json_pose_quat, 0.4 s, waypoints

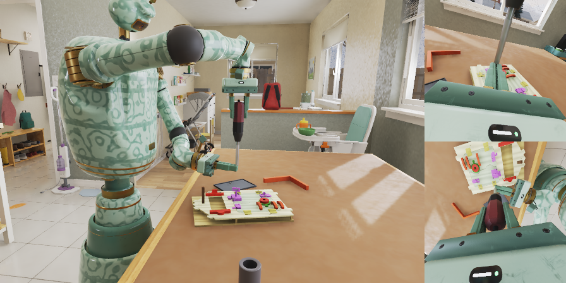R 483 -49 309, -1 1 -100, -96 -27 1, 34. L 472 -45 119, 98 -17 -8, -17 -99 0, 2. Base. Camera 536 -992 410, -15 97 -20, 99 15 0
{"right": {"position": [0.483, -0.049, 0.309], "rotation": [0.001, -0.796, 0.606, 0.007], "gripper": 0.034}, "left": {"position": [0.472, -0.045, 0.119], "rotation": [0.059, 0.731, -0.063, 0.677], "gripper": 0.002}, "base": [0.000, 0.000, 0.000]}

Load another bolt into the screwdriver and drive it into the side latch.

{"right": {"position": [0.484, -0.050, 0.309], "rotation": [0.003, -0.795, 0.606, 0.005], "gripper": 0.024}, "left": {"position": [0.470, -0.045, 0.120], "rotation": [0.059, 0.729, -0.063, 0.679], "gripper": 0.016}}
